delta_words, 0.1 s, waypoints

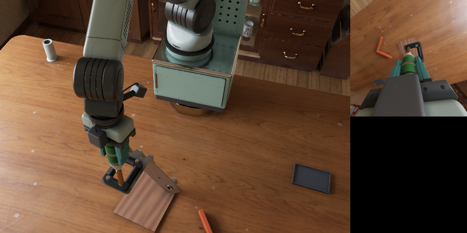R -129 663 451, 0 100 -1, -86 0 51, 38. Camera 1002, 1 77 64, 100 -1 0

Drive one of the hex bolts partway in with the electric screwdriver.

R right 0 tipaway 0 close 10
